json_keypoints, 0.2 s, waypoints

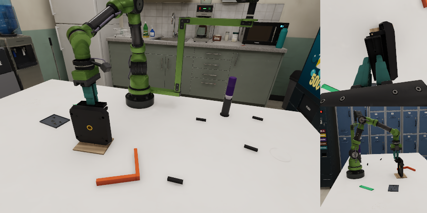R 375 -41 179, 0 5 -100, 100 10 0, 15. Camera 877 353 468, -86 -22 -47, -26 96 3
{"arm": {"points": [374.8, -46.6, 298.6, 357.2, -42.7, 178.7, 392.3, -39.3, 178.8]}}

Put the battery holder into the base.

{"arm": {"points": [374.5, -47.8, 296.2, 359.1, -43.7, 176.3, 389.6, -40.7, 176.4]}}
